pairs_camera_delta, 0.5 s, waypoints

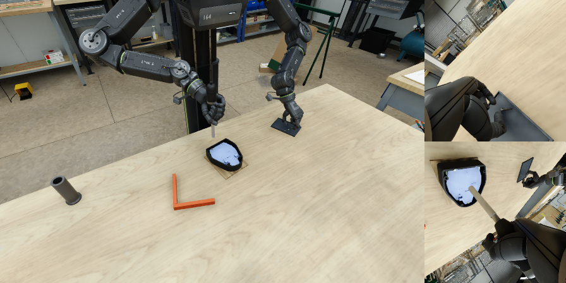R 14 -62 645, 21 81 -55, 86 11 50, 0, tips 34 50 88, 16 29 62, 5 29 61, -8 26 59, -19 28 55. L 339 -64 918, 1 72 69, -60 -55 59, 7, tips 15 -25 91, 15 -54 92, 5 -37 62, -8 -34 55, -18 -33 50. Base. Camera 617, -1 -72 -70

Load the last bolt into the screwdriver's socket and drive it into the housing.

R: position x=+0 y=+0 z=+0 rotation rx=+0.3 ry=+0.0 rz=+0.0 thumb thumb_x=-5 thumb_y=+11 thumb_z=-5 index index_x=-1 index_y=+7 index_z=-19 middle middle_x=+1 middle_y=+6 middle_z=-20 ring ring_x=+0 ring_y=+8 ring_z=-21 little little_x=+2 little_y=+5 little_z=-18 | L: position x=-4 y=+17 z=+13 rotation rx=+0.1 ry=+0.4 rz=+0.3 grip=+1 thumb thumb_x=+0 thumb_y=+1 thumb_z=+0 index index_x=+0 index_y=+0 index_z=+0 middle middle_x=+0 middle_y=+0 middle_z=+0 little little_x=+0 little_y=+0 little_z=-1 | base forward=+0 left=+0 turn_left=+0.0
